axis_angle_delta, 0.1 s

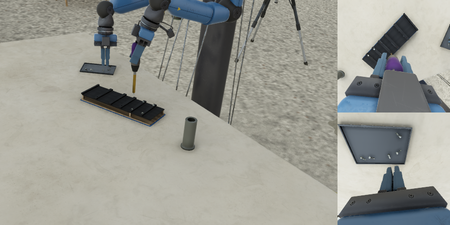R 385 -152 54, 11 21 -97, -89 45 0, 7. L 439 145 193, 29 -17 -94, -54 -84 -1, 38. Base. Camera 1222 1280 735, -57 -67 -48, -79 61 9

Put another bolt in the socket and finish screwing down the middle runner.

right position: -0.1 -1.1 -0.9; rotation: 0.12 -0.08 0.99 12.6; gripper: 0.9
left position: 0.0 0.0 0.1; gripper: 2.8
base: 0.0 0.0 0.0
